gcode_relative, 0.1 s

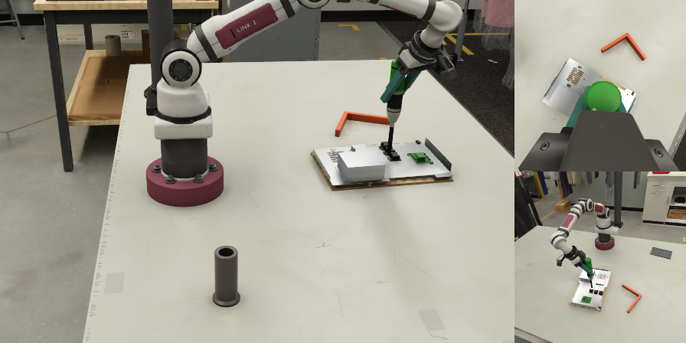R 479 86 935, -23 44 -87, 88 47 0, 33. Camera 1 -1324 1496, 11 88 -47, 99 -11 2

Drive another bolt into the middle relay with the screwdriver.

G91 G1 X-8.2 Y1.5 Z3.2 A0.1 B-0.1 C-2.2 S23.7
